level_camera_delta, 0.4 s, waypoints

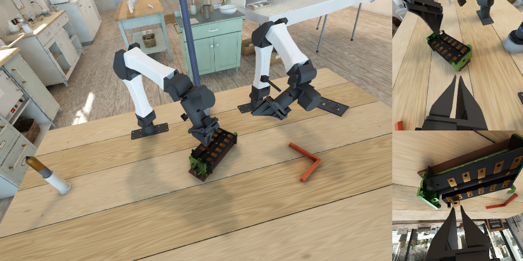R -22 556 485, 39 85 -37, 71 -2 71, 13. L 185 526 606, -76 62 -21, 1 34 94, 8. Camera 682, -8 70 71, 99 11 0

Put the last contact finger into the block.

R472508487504486505499 L500500500500500500500
